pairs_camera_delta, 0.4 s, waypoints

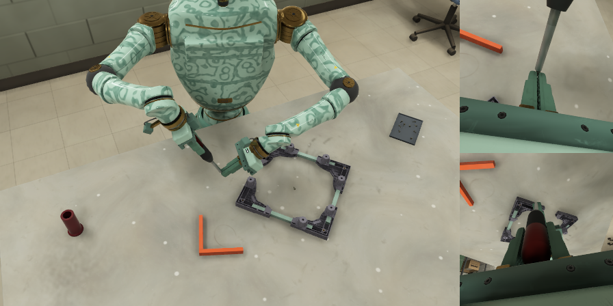R -91 -21 1135, 42 52 75, -24 -73 64, 32. L -15 61 1259, -77 55 33, -24 -73 64, 2. Base. Camera 1086, 0 -66 -75

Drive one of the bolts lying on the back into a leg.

R: position x=-1 y=+0 z=+0 rotation rx=+6.7 ry=+9.0 rz=+12.4 grip=-32 | L: position x=+0 y=-1 z=-1 rotation rx=-0.1 ry=-0.1 rz=+0.1 grip=-1 | base forward=+0 left=+0 turn_left=+0.0
